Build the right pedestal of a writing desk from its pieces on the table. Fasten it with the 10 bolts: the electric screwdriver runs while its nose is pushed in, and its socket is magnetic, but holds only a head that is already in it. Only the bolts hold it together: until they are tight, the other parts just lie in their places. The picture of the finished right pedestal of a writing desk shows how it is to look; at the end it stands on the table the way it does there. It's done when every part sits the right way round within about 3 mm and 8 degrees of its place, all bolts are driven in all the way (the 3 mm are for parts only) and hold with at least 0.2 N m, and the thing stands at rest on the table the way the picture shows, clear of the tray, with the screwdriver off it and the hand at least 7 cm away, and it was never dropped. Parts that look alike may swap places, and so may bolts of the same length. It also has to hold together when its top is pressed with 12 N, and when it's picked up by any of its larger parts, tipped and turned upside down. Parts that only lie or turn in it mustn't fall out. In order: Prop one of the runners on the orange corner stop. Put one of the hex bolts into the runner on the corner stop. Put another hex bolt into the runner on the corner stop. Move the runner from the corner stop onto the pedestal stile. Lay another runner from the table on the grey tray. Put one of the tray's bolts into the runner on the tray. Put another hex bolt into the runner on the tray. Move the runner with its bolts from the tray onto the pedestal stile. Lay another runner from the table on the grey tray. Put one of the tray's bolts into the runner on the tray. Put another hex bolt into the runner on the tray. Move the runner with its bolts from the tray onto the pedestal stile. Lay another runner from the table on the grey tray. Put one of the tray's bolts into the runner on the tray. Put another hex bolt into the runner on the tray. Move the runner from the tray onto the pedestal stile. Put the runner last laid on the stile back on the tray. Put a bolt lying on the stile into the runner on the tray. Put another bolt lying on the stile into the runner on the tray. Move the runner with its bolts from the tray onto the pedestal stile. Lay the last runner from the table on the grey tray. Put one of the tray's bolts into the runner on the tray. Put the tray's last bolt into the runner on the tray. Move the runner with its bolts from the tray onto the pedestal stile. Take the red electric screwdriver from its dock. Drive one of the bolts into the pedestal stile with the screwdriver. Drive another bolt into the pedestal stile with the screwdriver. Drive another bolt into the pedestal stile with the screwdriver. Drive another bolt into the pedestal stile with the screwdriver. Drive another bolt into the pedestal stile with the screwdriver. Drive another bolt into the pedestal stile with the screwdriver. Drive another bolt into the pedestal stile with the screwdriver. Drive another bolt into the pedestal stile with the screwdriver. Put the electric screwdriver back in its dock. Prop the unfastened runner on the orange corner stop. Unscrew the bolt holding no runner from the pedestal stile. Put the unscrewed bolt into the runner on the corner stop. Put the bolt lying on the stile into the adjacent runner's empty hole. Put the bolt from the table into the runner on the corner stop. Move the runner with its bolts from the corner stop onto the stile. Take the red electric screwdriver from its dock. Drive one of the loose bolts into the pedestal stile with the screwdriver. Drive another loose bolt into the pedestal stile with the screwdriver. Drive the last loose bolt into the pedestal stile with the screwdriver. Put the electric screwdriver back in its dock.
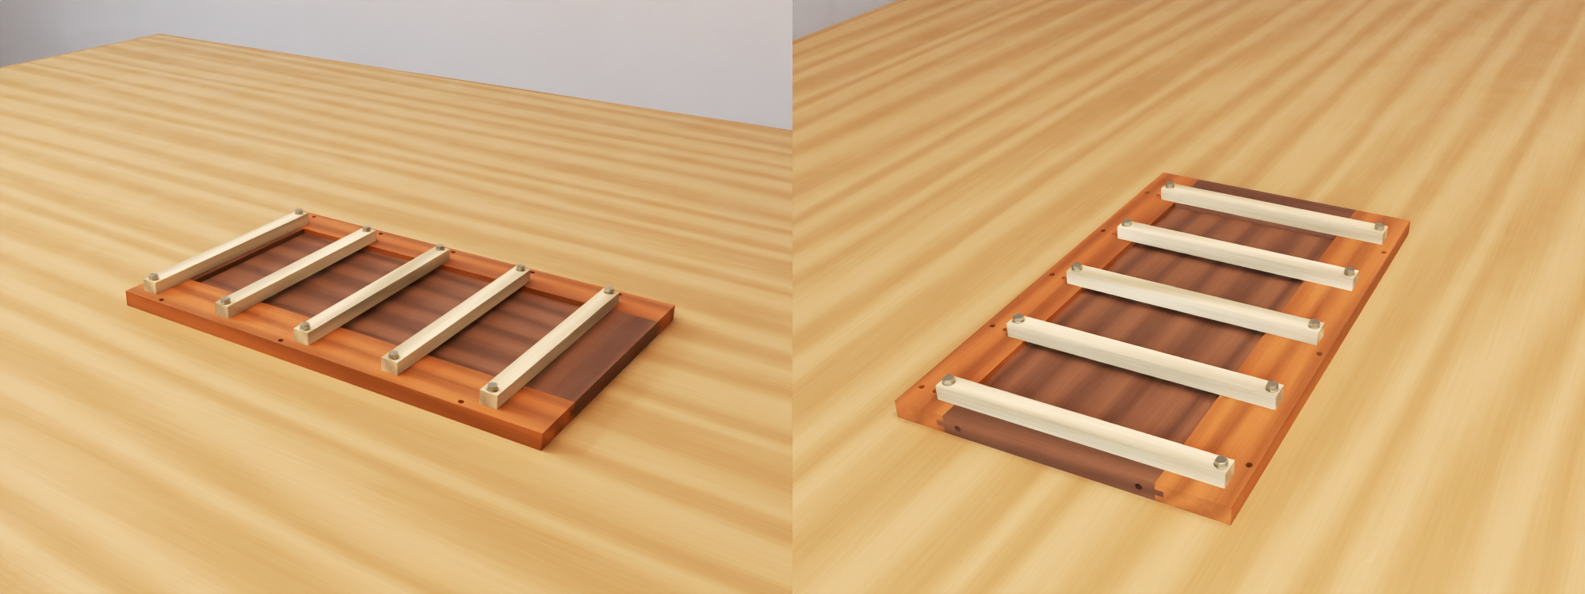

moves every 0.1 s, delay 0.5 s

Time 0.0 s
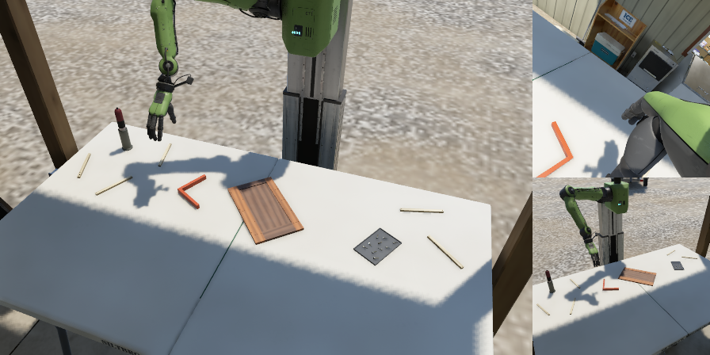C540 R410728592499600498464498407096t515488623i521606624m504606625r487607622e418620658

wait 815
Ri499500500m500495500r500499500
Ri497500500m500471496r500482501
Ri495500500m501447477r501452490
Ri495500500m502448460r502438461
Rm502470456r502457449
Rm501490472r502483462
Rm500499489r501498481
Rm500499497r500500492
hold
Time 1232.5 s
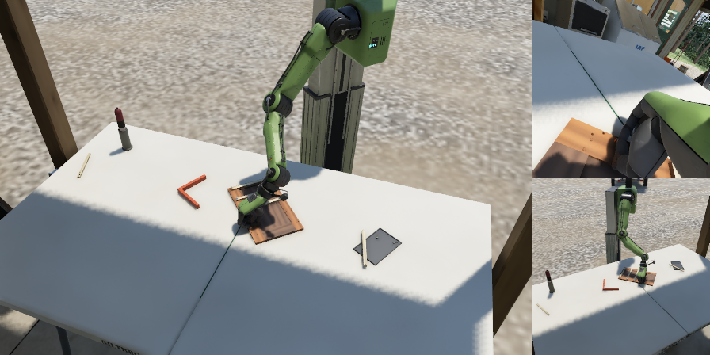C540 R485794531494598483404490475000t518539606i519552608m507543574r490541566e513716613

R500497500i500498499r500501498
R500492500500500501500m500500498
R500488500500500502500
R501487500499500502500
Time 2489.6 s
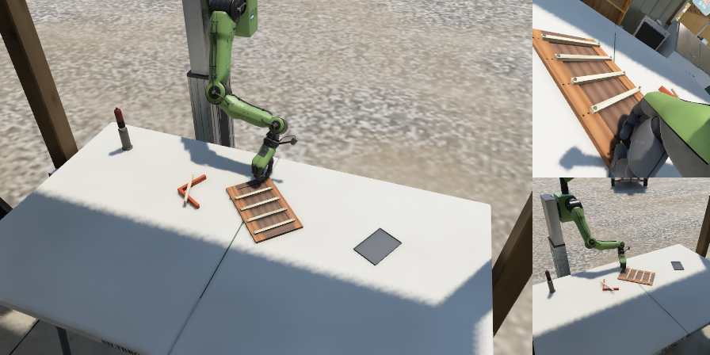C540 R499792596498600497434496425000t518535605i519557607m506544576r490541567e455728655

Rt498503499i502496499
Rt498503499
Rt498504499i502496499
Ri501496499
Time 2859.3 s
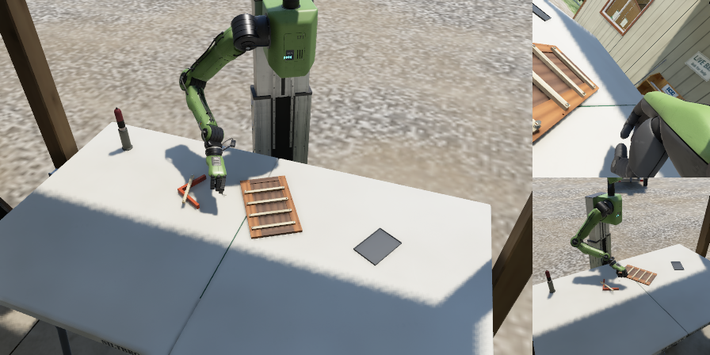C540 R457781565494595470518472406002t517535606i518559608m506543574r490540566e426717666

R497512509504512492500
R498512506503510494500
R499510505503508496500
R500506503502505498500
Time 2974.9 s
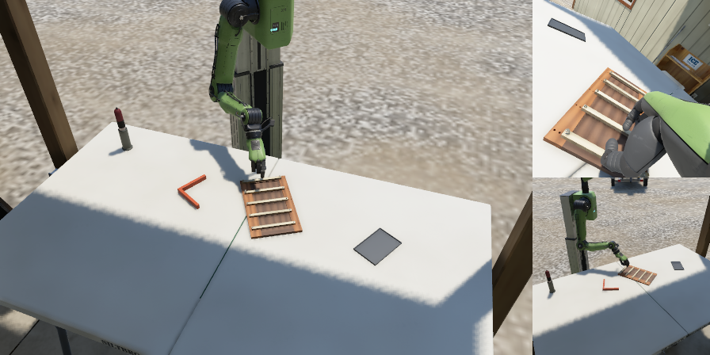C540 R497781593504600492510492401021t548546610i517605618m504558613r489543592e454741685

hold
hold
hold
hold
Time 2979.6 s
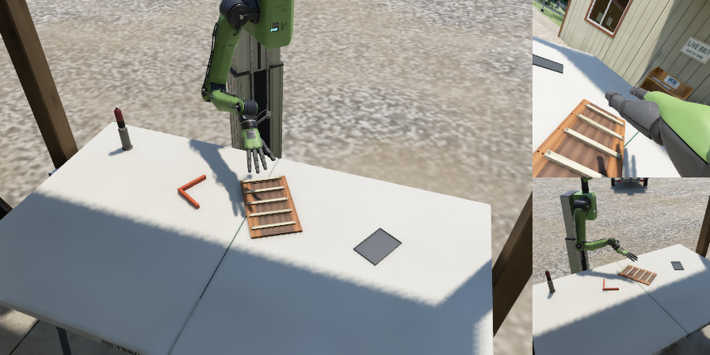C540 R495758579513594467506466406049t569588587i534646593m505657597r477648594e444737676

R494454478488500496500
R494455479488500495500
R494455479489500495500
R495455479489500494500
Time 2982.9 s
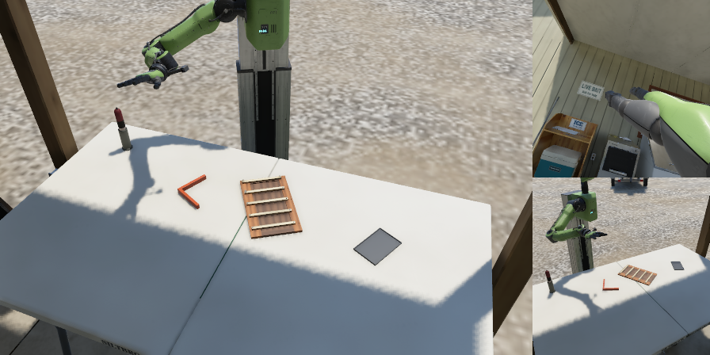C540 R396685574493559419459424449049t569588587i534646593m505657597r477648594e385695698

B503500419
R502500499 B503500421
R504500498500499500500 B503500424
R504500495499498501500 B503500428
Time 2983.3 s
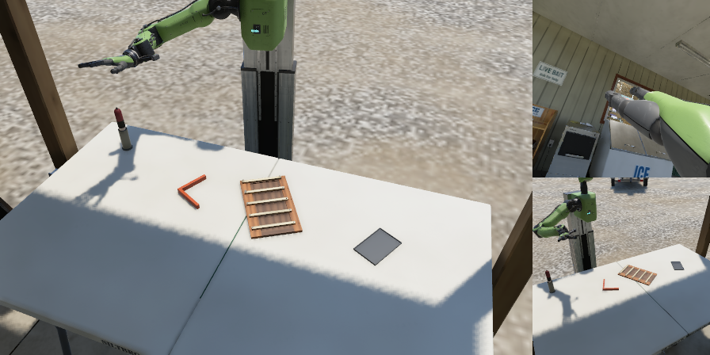C540 R359685606471560425446425461049t569588587i534646593m505657597r477648594e379692728

R504500493499498501500 B503500433
R505501491499498501500 B503500438
R506502489499498501500 B502500444
R506502487499497501500 B502500451
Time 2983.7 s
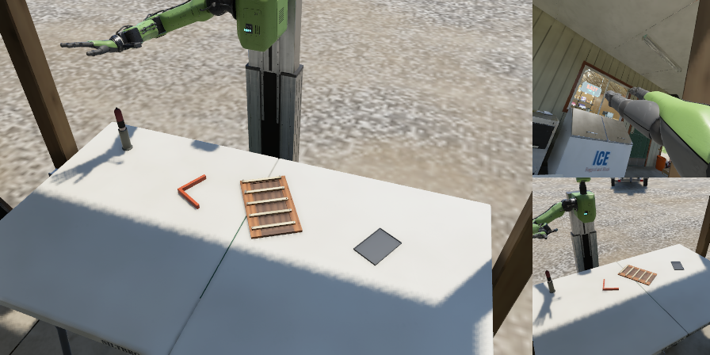C540 R333685643454560435438425475049t569588587i534646593m505657597r477648594e383693756

R507501485499497502500 B502500458
R506501483499497502500 B502500465
R506502482499497502500 B501500472
R506502481499497502500 B501500480
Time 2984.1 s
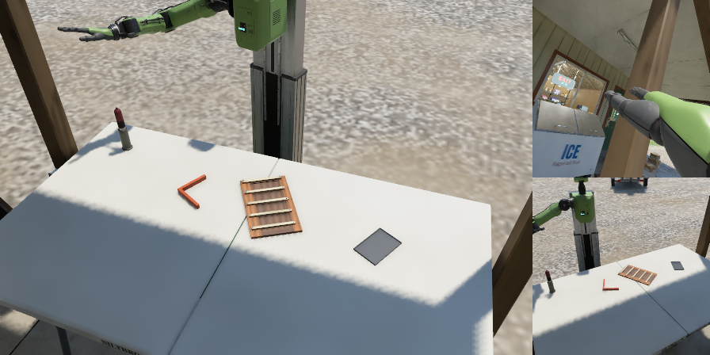C540 R322685670444559442436424485049t569588587i534646593m505657597r477648594e388696770

R507502479499497502500 B500500489
R506502477499498501500
R506502479499498501500
R504501484
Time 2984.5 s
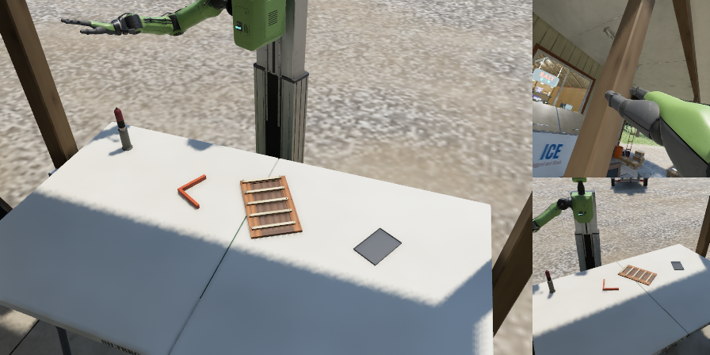C540 R317686689437556446437422493049t569588587i534646593m505657597r477648594e397707778

R502501492500499501500
R501500497
hold
hold
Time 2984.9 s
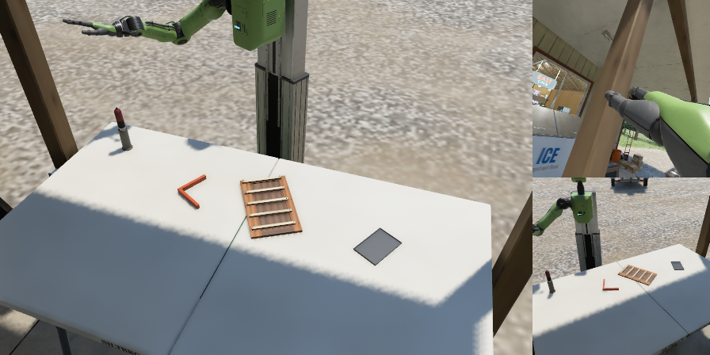C540 R319687685436554445439421494049t569588587i534646593m505657597r477648594e400715769

hold
hold
hold
hold
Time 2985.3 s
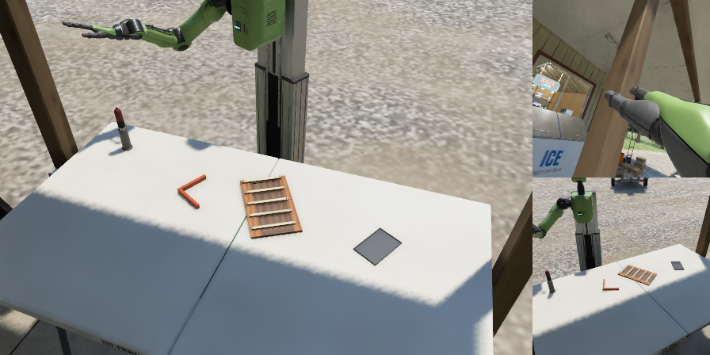C540 R320687681436553444440420493049t569588587i534646593m505657597r477648594e401717766

hold
R501502499499500499500
R502508497497498498500
R504516494494497496500
R506524492491496493500
R507530491489495491500
R509532490487494490500
R511533490486494490500
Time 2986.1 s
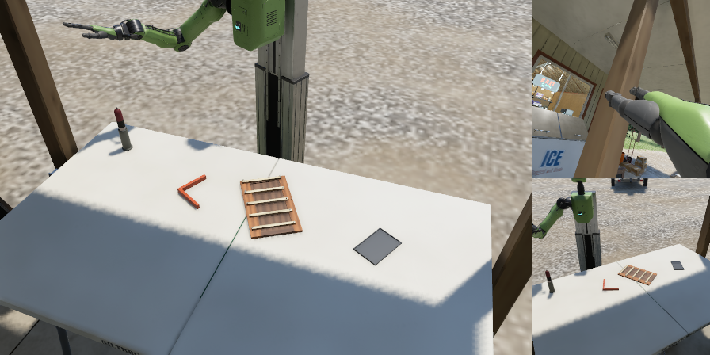C540 R320689681438553442439421493049t569588587i534646593m505657597r477648594e401718766

R511532490486495489500
R511532490487495489500
R511531491486496489500
R511530492486496489500
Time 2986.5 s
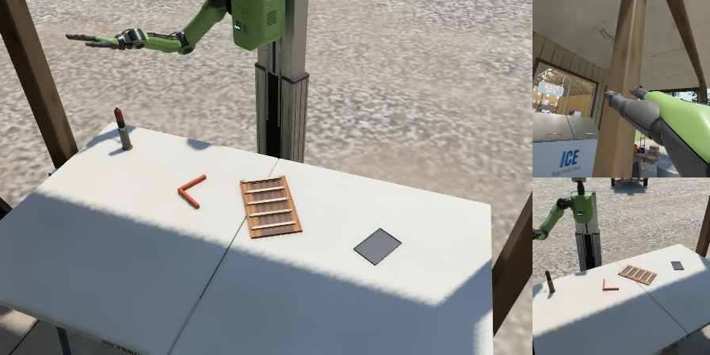C540 R324701676449550430430429501049t569588587i534646593m505657597r477648594e407723766

R510530492486497489500
R510530492486497489500
R510529492487498488500
R510529492487498488500
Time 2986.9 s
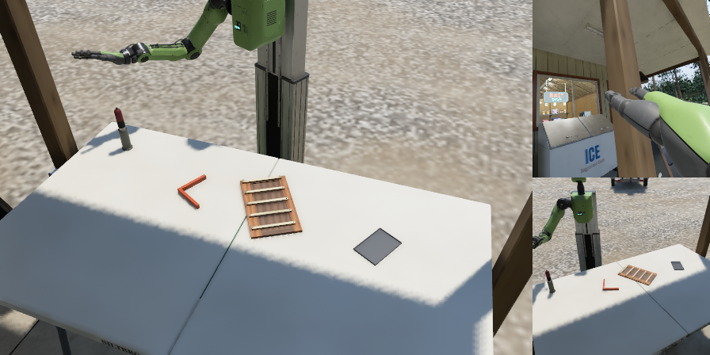C540 R329715672462541417419442509049t569588587i534646593m505657597r477648594e414729763

R510529492486498488500
R510530492486499488500
R510529492487499488500
R510528493488499488500
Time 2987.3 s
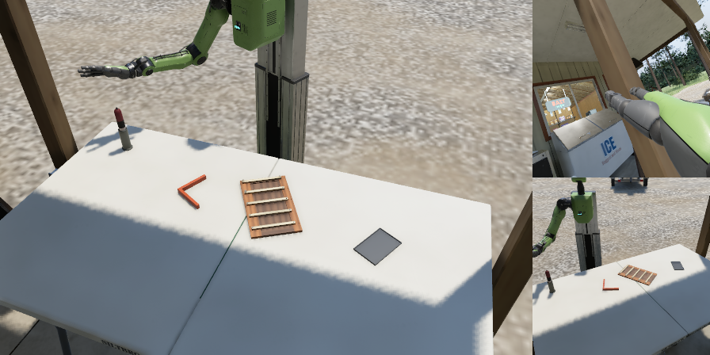C540 R333726668471529409411457515049t569588587i534646593m505657597r477648594e419733761

R510526495489500488500
R508522496490500490500
R506517497493500493500
R504510498496500495500
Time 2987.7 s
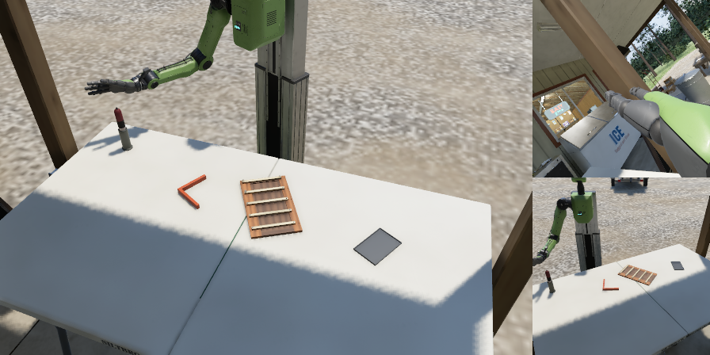C540 R338740664478513403404481520049t569588587i534646593m505657597r477648594e427738754

R502504499
hold
hold
hold
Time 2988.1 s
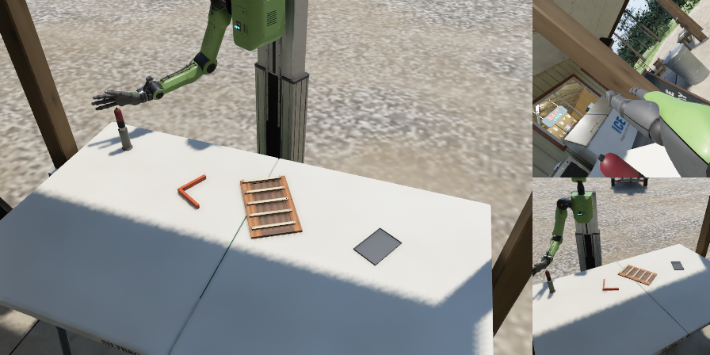C540 R341749662479502402402498521049t569588587i534646593m505657597r477648594e431739749

hold
hold
hold
hold
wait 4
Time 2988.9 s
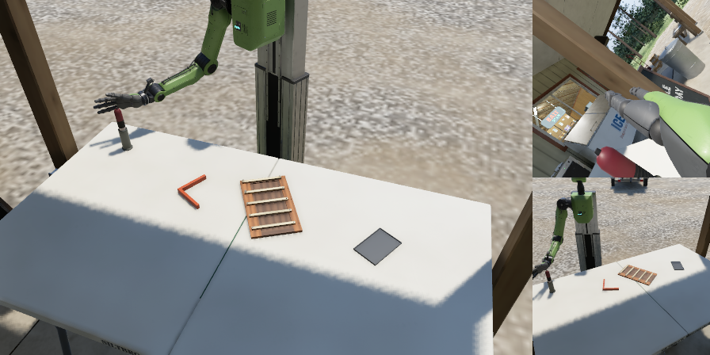C540 R342750662479501402402501521049t569588587i534646593m505657597r477648594e432740749

hold
R500500499
R502500494
R504500487
R506500481
R507500477
R508500477
R508500478
R507499480
R506500483500500500500
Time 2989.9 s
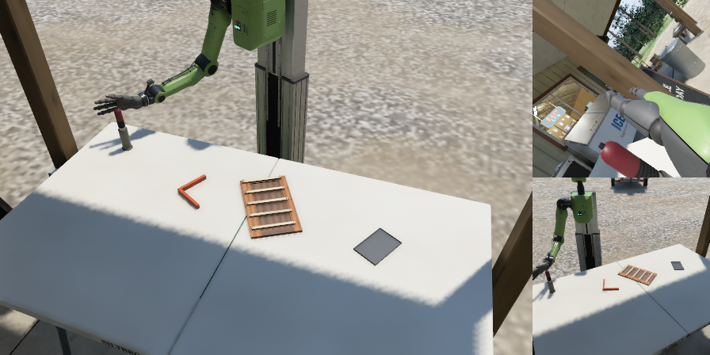C540 R343750657479501402402501521049t569588587i534646593m505657597r477648594e433740745

R505500490
hold
R501500500
hold
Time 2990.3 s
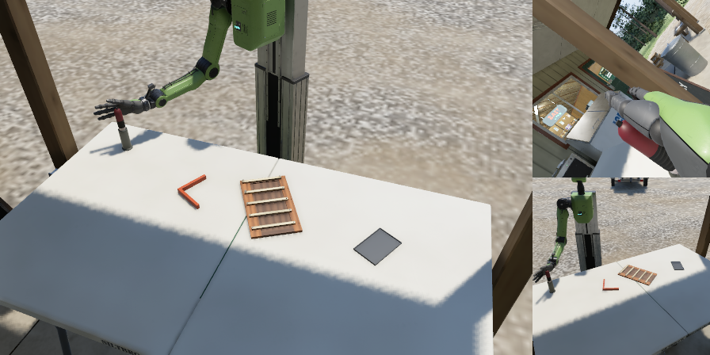C540 R346750647480501402402501520049t569588587i534646593m505657597r477648594e435741737

hold
hold
Rt500501499i498492508m500498502r500499501
Rt499503497i494471518m500479517r502490510
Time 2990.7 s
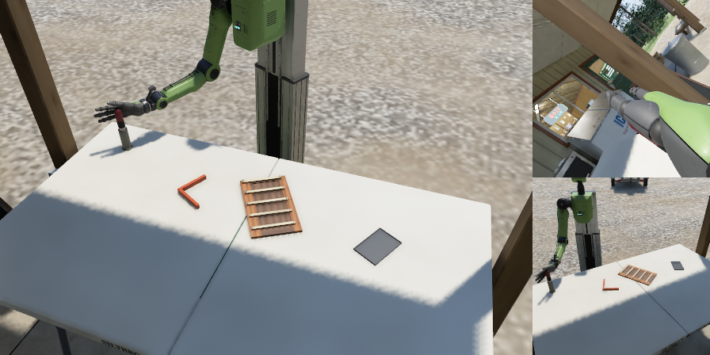C540 R347750645480501402402501520049t569588587i534646593m505657597r477648594e435741735

Rt497506495i491453514m500450522r506465520
R500500500500500500500t496506495i492449503m500443510r508445513
Rt496505496i496470496m500456496r507447500
Rt498503498i498486497m500475492
Ri499493498
Ri499495498r500496497
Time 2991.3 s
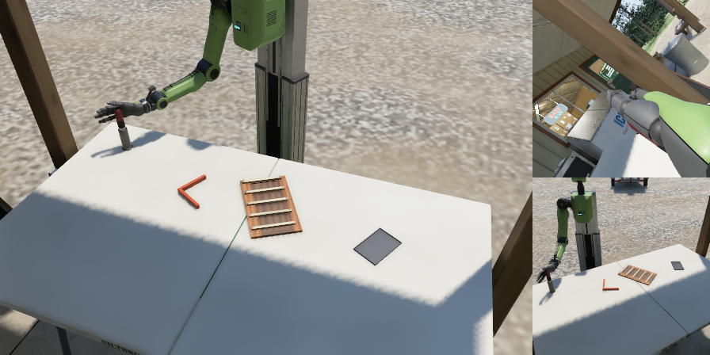C540 R347750645480501402402501520019t568591584i528616611m505633616r480634609e435741734

Ri500497498r500497497
Ri500486492m500485492r501484490
hold
Ri499488492m500486492r501487492
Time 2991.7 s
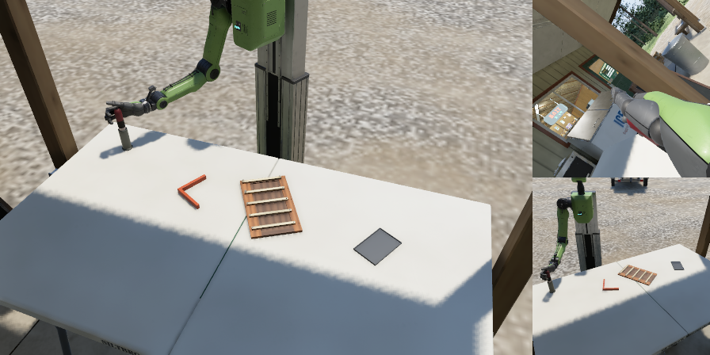C540 R347750645480501402402501520000t565596580i523583607m505586611r487582609e435741734

Ri499490491m500489490r500489490
Ri500491491m500490490r500491490
Ri500492490m500491489r500492489
Ri500494490m500493489r500501502
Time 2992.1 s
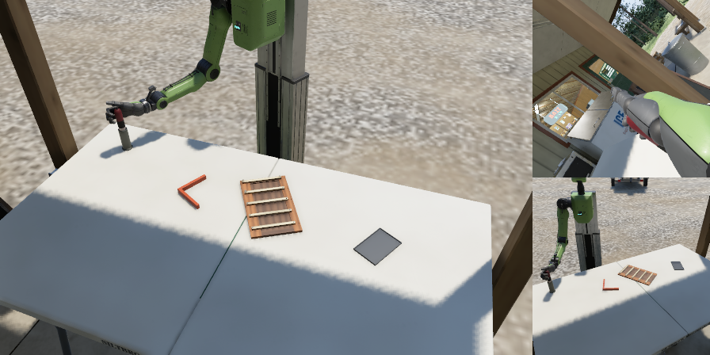C540 R347750645480501402402501520000t564596580i523570599m505573605r487568600e435741734

Ri500495493m500494489
Ri500501502m500493488
Ri500499499m500500499r501499498
Ri500499498m500499498
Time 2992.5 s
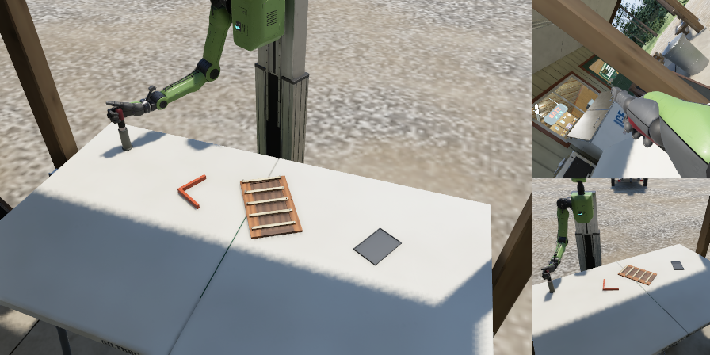C540 R347750645480501402402501520000t564596580i522559588m505560593r487556588e435741734

Rm500499497r500497497
Ri500498497m500499497r500497496
Ri500498496m500498496r500497496
Rr500497496
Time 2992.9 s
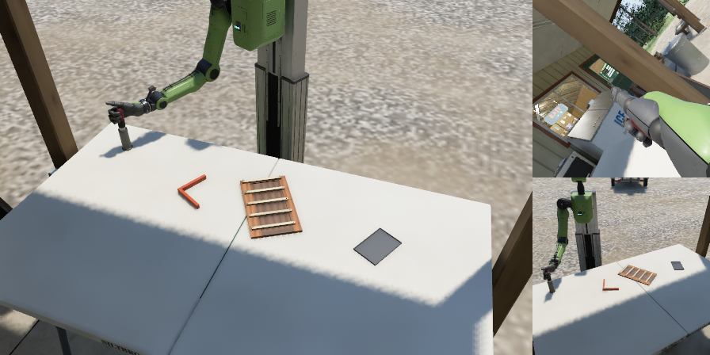C540 R347750644480501402402501520000t565596580i522556585m505553583r488558592e435741734

Ri500498496m500498496r500498497
R500497502m500498496r500498497
R500489502499500499500i500498496r500498497
R500478502m500498496r500498497
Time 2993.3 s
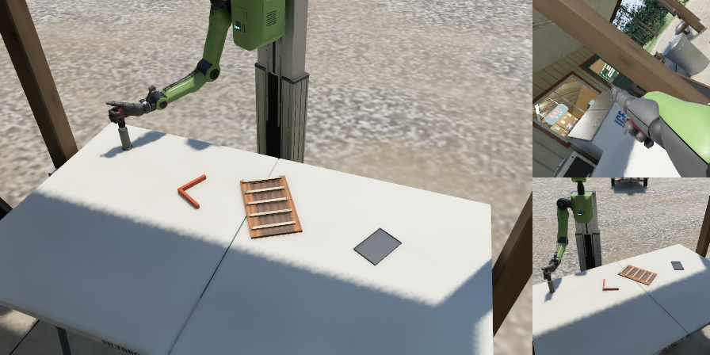C540 R347750644480501402402500520000t565596580i522554583m505553583r488555587e435741734

R500468501i500498496m500499496r500498497
R500463500m500499496r500498497
R500462500i500499496m500499496r500498497
R500463500501501500500i500499496m500499496r500498497
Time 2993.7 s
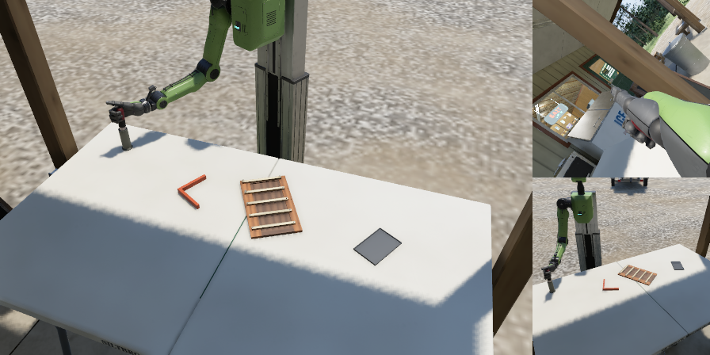C540 R348748644480500402402501520000t565596580i522552581m505550581r488553584e436741735

R500464501i500499496m500499496r500498497
R500468501i500499496m500499496r500499497
R500475501i500499496m500499496r500499497
R500483500i500499496m500499496r500499497
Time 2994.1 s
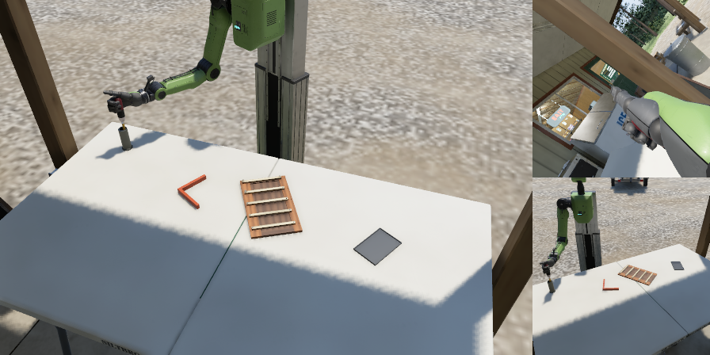C540 R348736644480500402402501520000t565596580i522550579m505548579r488551581e436741736

Ri500499496m500499496r500499497
R500498500i500499496m500499496r500499497
Rm500499496r500499497
Ri500499496m500499495r500499497
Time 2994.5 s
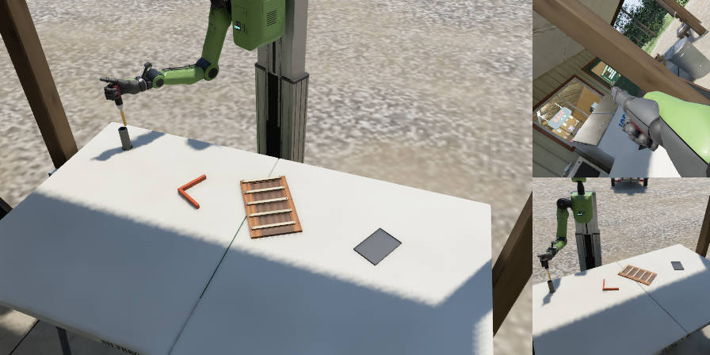C540 R348720645479500402402501521000t565596580i522548578m505546577r488549579e433740736

Rr500499497
R501500500r500499497
Ri500499496m500500495r500499497
Rr500499497
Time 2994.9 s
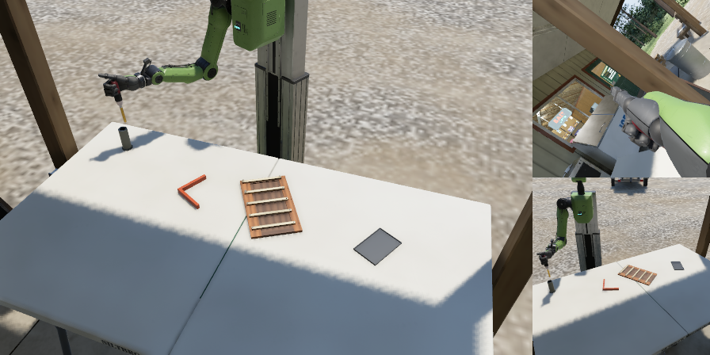C540 R347719645479500402402501521000t565596580i522547577m505544575r488547578e433740736

Rm500500495r500499496
Ri500499496m500500495
Rr500499497
Ri501499496m500500495r500499497
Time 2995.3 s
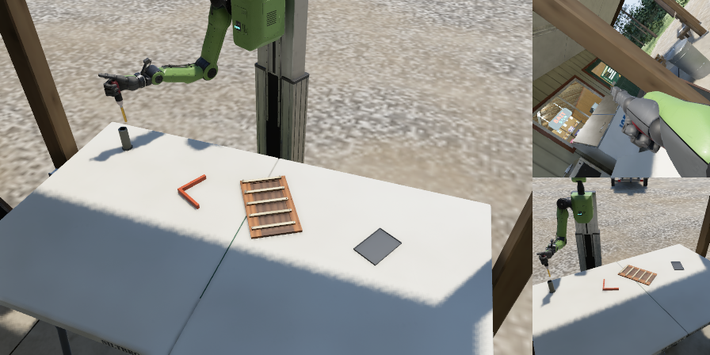C540 R347719645479500402402501521000t565596580i522546576m505543574r488545576e433740736

Ri501500495r500499496
Ri500500495
Rm500500495
Ri500500496r500499496
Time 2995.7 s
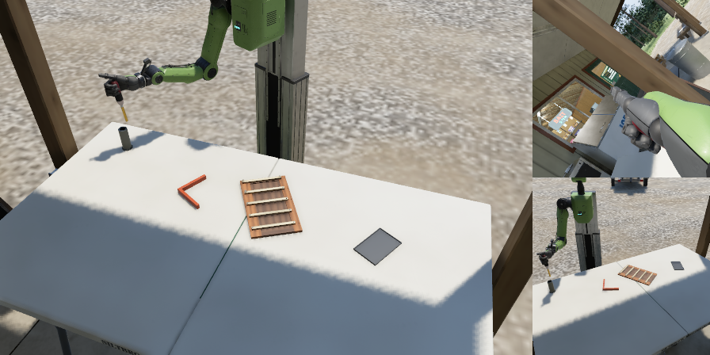C540 R347719645479500402402501521000t565596580i522545575m505542573r488544575e433740736

hold
Ri500500496m501500495
Rr500500496
Ri500500495m500501495r500500496
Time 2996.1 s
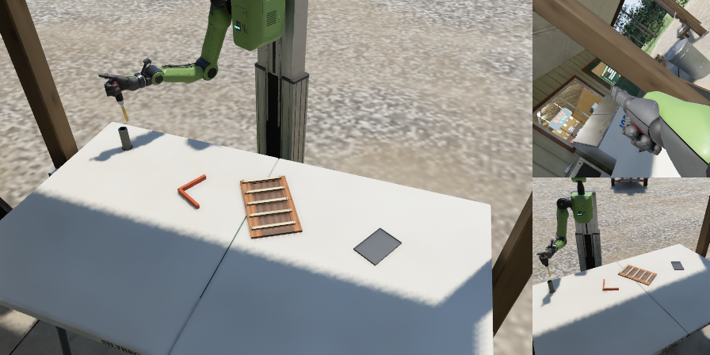C540 R347719645479500402402501521000t565596580i522544574m505540572r488542573e433740736

Rm500501495r500500496
hold
Ri500500495m500501495r500500496
hold
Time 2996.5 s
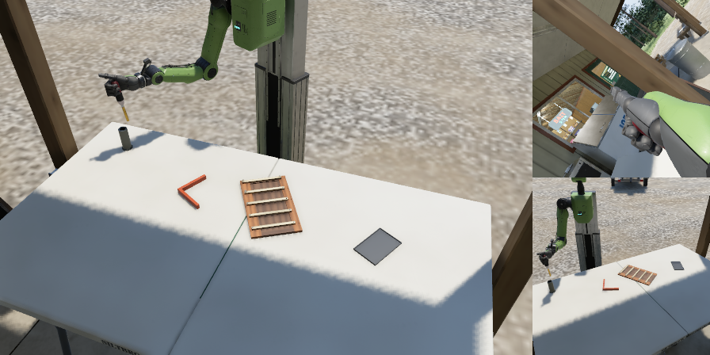C540 R347719645479500402402501521000t565596580i522543574m505539571r488541573e433740736

Rm500501495r500500496
hold
Ri501500495m500501495r500500496
hold
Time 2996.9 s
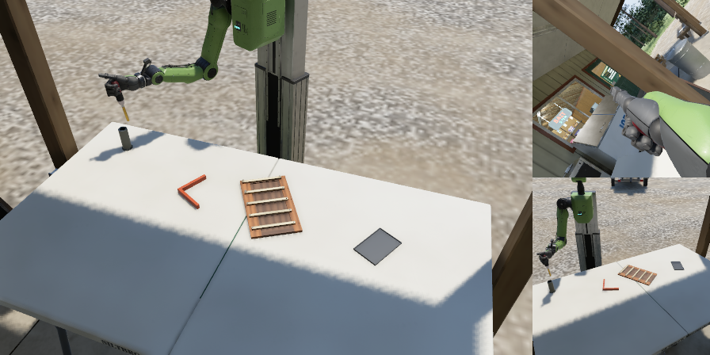C540 R347719645479500402402501521000t565596580i522542573m505539570r488540572e433740736

Rm500501495r500500496
Ri500500495m500501494r500500496
hold
Rr500500495
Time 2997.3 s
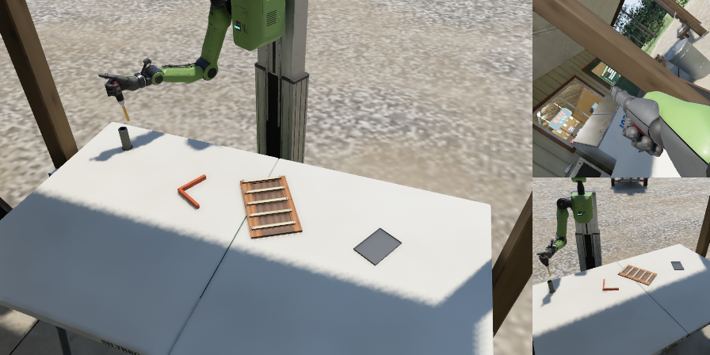C540 R347719645479500402402501521000t565595580i522542573m505538569r488539571e433740736

hold
hold
Ri500500495m500501494
hold
